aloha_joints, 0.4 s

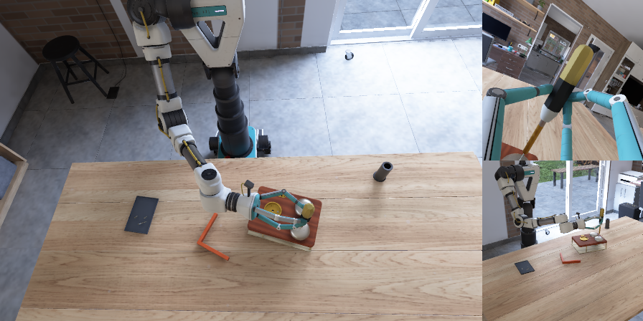R joints 32 0 -31 81 94 -43 23, 647 277 1008, 27 96 9, 96 -26 -4, 19, tips 0 -23 198, 4 11 195, -4 11 195. Torso joints 396. Base. Camera 908 167 1808, -49 -9 -86, -2 100 -9
[0.556, -0.008, -0.548, 1.418, 1.639, -0.744, 0.405, 0.11, 0.000, -0.023, 0.198, 0.004, 0.011, 0.195, -0.004, 0.011, 0.195, 0.396, 0.000, 0.000, 0.000]

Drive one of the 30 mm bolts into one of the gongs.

[0.553, -0.010, -0.544, 1.410, 1.646, -0.749, 0.392, 0.11, 0.001, 0.009, 0.187, -0.017, -0.009, 0.183, 0.016, -0.010, 0.182, 0.396, 0.000, 0.000, 0.000]
